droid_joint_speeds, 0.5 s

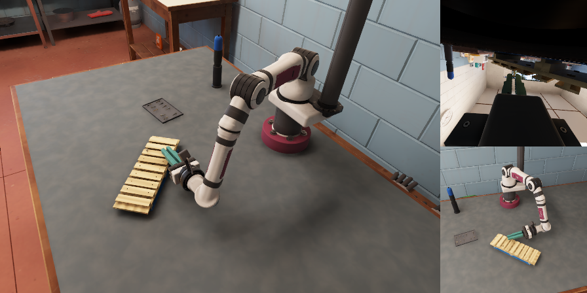R joints -21 77 79 -105 110 -61, 420 -86 54, 3 -99 -13, 100 4 -4, 6. Camera 667 580 685, -42 -63 -66, -85 53 4

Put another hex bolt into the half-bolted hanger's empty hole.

[0.00, 0.02, -0.02, 0.00, 0.00, 0.01, 1.00]
